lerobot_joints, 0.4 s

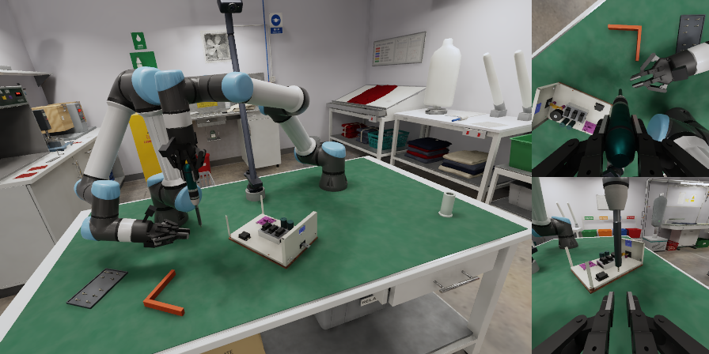R joints -55 5 140 74 47 14, 378 -352 877, 17 96 -23, 98 -18 -1, 17. L joints 55 42 36 78 90 22, 387 -285 1088, 1 0 -100, -54 -84 0, 30. Camera 1167 -251 1360, -89 24 -38, 29 95 -8
{"right_j1.pos": -55.1, "right_j2.pos": 4.5, "right_j3.pos": 140.2, "right_j4.pos": 73.7, "right_j5.pos": 46.5, "right_j6.pos": 14.0, "right_grip.pos": 20, "left_j1.pos": 55.3, "left_j2.pos": 41.5, "left_j3.pos": 35.7, "left_j4.pos": 77.5, "left_j5.pos": 90.2, "left_j6.pos": 22.3, "left_grip.pos": 35}

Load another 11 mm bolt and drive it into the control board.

{"right_j1.pos": -59.2, "right_j2.pos": -1.5, "right_j3.pos": 137.5, "right_j4.pos": 81.9, "right_j5.pos": 55.2, "right_j6.pos": 28.1, "right_grip.pos": 11, "left_j1.pos": 54.5, "left_j2.pos": 32.1, "left_j3.pos": 52.7, "left_j4.pos": 85.1, "left_j5.pos": 90.2, "left_j6.pos": 21.5, "left_grip.pos": 23}
